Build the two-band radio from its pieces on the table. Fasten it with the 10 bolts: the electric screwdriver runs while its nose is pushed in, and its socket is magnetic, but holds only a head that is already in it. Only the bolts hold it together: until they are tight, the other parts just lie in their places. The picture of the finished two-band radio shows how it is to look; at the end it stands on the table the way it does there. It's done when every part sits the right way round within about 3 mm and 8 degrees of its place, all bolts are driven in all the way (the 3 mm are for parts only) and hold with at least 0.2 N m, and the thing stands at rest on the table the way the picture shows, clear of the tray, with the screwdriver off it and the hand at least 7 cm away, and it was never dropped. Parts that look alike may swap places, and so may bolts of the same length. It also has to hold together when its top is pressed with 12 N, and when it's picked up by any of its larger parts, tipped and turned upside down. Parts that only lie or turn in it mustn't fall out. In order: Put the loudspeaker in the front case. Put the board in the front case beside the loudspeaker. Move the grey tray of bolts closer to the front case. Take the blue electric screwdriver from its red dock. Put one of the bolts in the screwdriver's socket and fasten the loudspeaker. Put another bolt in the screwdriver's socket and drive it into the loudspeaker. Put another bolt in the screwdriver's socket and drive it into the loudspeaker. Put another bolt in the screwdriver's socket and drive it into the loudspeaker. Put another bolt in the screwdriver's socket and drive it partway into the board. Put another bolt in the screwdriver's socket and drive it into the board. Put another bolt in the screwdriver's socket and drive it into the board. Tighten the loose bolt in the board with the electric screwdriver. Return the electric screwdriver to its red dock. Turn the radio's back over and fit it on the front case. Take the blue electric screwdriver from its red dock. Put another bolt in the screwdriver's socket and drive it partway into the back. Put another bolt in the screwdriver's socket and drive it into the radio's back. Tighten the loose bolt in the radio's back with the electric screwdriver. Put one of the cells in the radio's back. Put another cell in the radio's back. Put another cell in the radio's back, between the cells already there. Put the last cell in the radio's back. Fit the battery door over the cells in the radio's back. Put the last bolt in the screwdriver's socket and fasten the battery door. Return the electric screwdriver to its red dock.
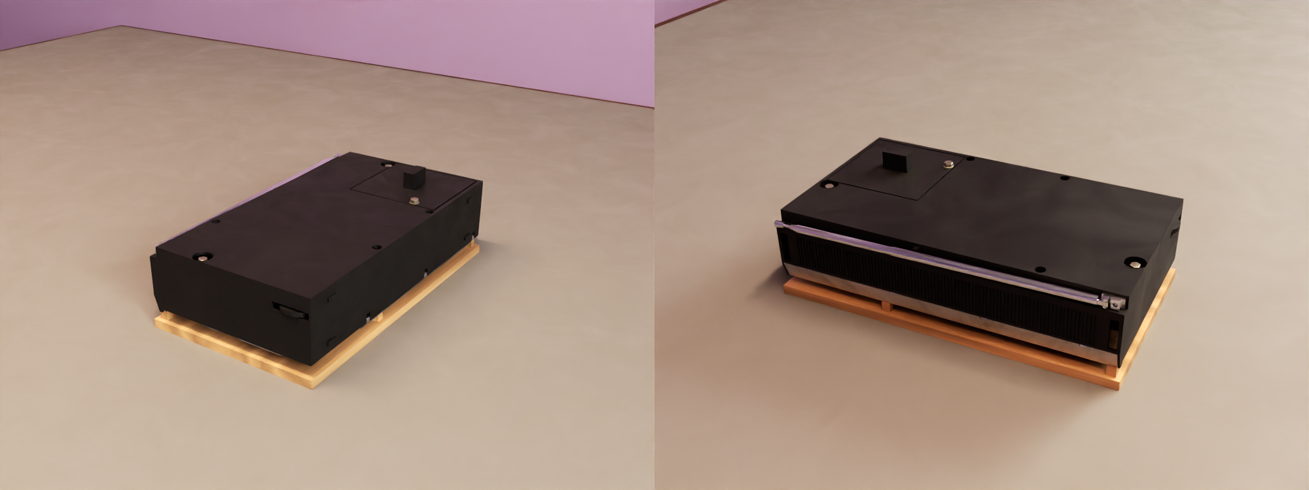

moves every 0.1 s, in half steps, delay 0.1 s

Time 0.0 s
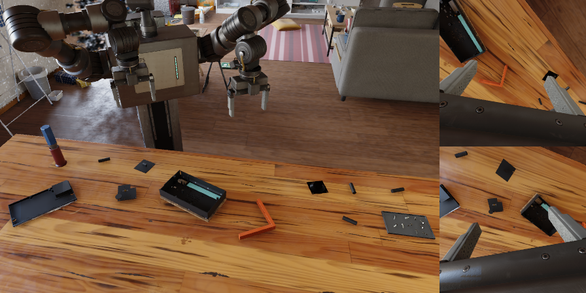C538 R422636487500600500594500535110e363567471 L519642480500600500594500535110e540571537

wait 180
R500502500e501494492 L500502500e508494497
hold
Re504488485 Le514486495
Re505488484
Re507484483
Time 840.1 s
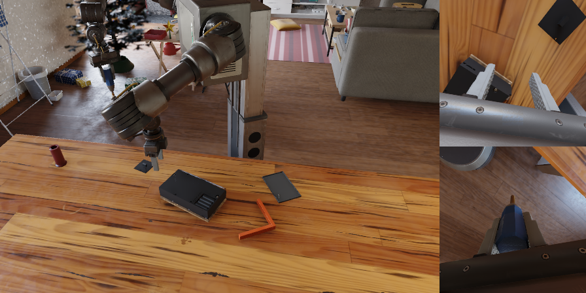C538 R366660580501600500422501437034e370560633 L432701482501600500514500599058e432608426

L425516574500544500500
L431518568500530500507
L449534549501516502500
L470546530501506502500
L485546511
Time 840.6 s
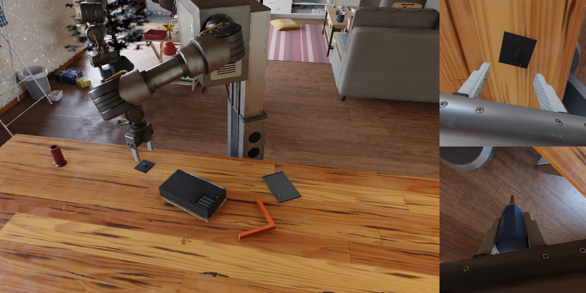C538 R366660581501600500422501437034e371560633 L415706499501600500547500588072e419609446

L492538503
L497522500
hold
hold
hold
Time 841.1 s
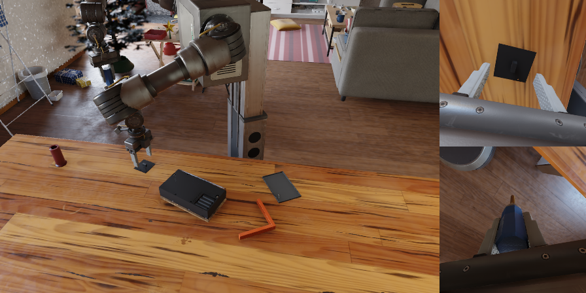C538 R366660580501600500422501437034e371560633 L412714501500600500547500588072e420614448

hold
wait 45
L500502500500500500477
L501512502
L501522502500502500460
L501528502500502500468
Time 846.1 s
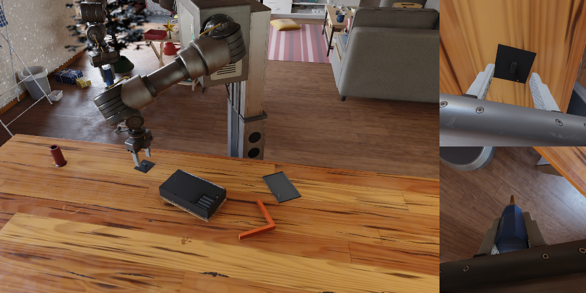C538 R366660581501600500422501437034e371561633 L413715501500600500547500588051e420615448

L503530500
L503528500
L502520499
hold
hold
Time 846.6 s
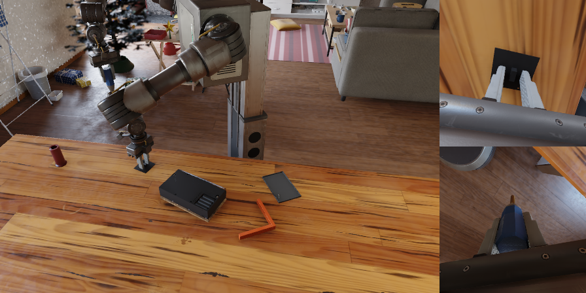C538 R366660581501600500422501437034e371561633 L413722501500600500548500588026e422620450

L501500502500500500474
hold
hold
hold
hold
hold
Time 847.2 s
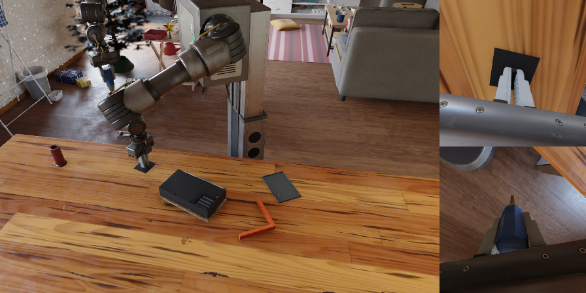C538 R366660581501600500422501437034e371561633 L413722501500600500548500588007e421620450

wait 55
L500494500
L500484500
L502466499
L502442499
L500424497e486442488
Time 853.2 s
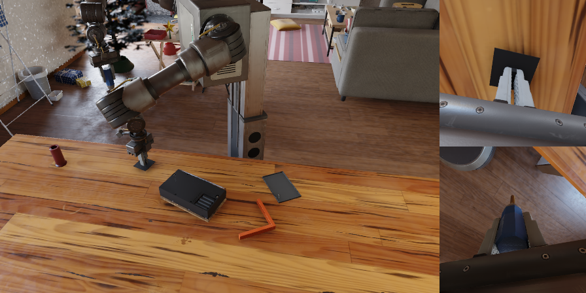C538 R366660581501600500422501437034e371561633 L413717501500600500548500588007e421618449

L500418497
L502424499
L500444500
L498464501
L498484501
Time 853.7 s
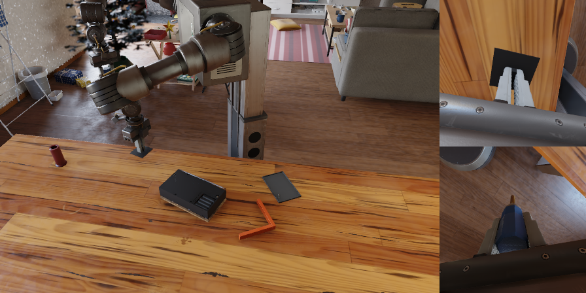C538 R366660581501600500422501437034e371560633 L413699501500600500548500588007e418604447

hold
hold
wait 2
R500498497 L503500498 B499500504
R499498488500498500500 L505500494500498500500 B498500513
R498496474500494500500 L513500483500494500500 B496500525
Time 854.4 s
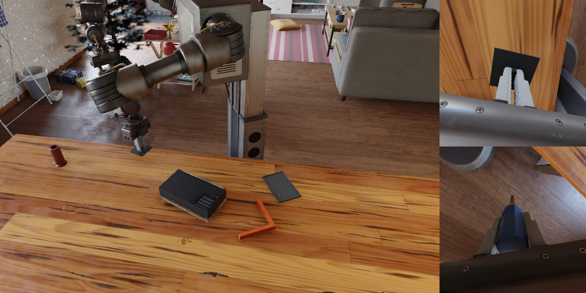C538 R366660579501600500423501436034e370560631 L414699500501600500546500589007e420603446

R497496458500490500500 L519500471501490502500 B494500537
R497496448500490500500 L524500465501490502500 B492500547
R500496446501490502500 L526500468500490500500 B491500557
R501496450501490502500 L526500474500490500500 B490499565
R504496458500490500500 L525498480500490500500 B489499571
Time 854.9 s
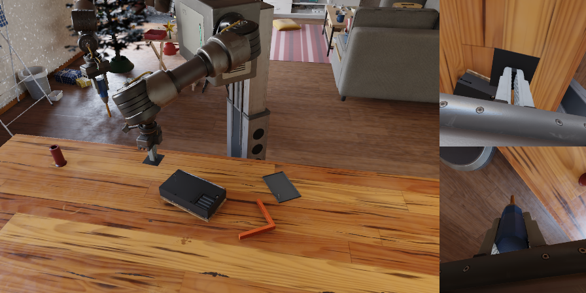C538 R368660545500600501442501418034e362560598 L434699482500600500522500598007e449604429

R507496465500492500500 L521498482500492500500 B487499576
R507496473498494501500 L519498486500494500500 B486499580
R508496480498496501500 L517500490 B486499583
R507496483498496501500 L514500495500496500500 B486499585
L509500499 B487499583
